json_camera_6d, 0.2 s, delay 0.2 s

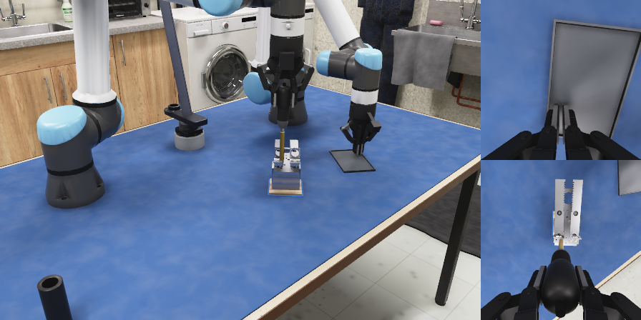R 104 -151 1040, 0 88 48, 100 2 -5, 35. L 368 -41 1352, 1 90 44, -98 11 -18, 4. Camera 592, -1 -90 -44
{"right": {"position": [0.104, -0.151, 1.040], "rotation": [0.058, -0.478, 0.876, 0.998, 0.024, -0.053], "gripper": 0.035}, "left": {"position": [0.368, -0.041, 1.352], "rotation": [0.212, 0.426, -0.880, -0.977, 0.106, -0.184], "gripper": 0.004}}

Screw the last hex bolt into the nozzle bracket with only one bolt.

{"right": {"position": [0.104, -0.152, 1.040], "rotation": [0.058, -0.478, 0.877, 0.998, 0.024, -0.054], "gripper": 0.000}, "left": {"position": [0.370, -0.041, 1.352], "rotation": [0.212, 0.424, -0.881, -0.977, 0.106, -0.184], "gripper": 0.007}}
